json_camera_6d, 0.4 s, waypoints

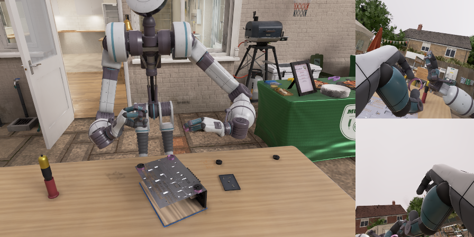R -133 -9 1034, 99 -6 12, 6 -58 -81, 29, tips 24 24 133, 25 92 135, 9 54 92. L 41 48 1084, -90 22 37, 41 22 88, 16, tips 24 -32 134, 26 -82 135, 9 -55 78. Base. Camera 782, -1 -91 -42
{"right": {"position": [-0.133, -0.009, 1.034], "rotation": [-0.121, -0.809, 0.575, 0.058, -0.584, -0.810], "gripper": 0.029, "thumb": [0.024, 0.024, 0.133], "index": [0.025, 0.092, 0.135], "middle": [0.009, 0.054, 0.092]}, "left": {"position": [0.041, 0.048, 1.084], "rotation": [-0.112, -0.950, 0.292, 0.411, 0.223, 0.884], "gripper": 0.016, "thumb": [0.024, -0.032, 0.134], "index": [0.026, -0.082, 0.135], "middle": [0.009, -0.055, 0.078]}, "base": [0.000, 0.000, 0.000]}

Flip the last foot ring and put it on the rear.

{"right": {"position": [-0.133, -0.009, 1.034], "rotation": [-0.121, -0.809, 0.575, 0.058, -0.584, -0.810], "gripper": 0.029, "thumb": [0.024, 0.024, 0.133], "index": [0.024, 0.092, 0.135], "middle": [0.009, 0.054, 0.093]}, "left": {"position": [-0.048, 0.007, 1.059], "rotation": [-0.103, -0.967, 0.234, 0.095, 0.224, 0.970], "gripper": 0.002, "thumb": [0.023, -0.036, 0.132], "index": [0.027, -0.075, 0.133], "middle": [0.009, -0.056, 0.079]}, "base": [0.000, 0.000, 0.000]}
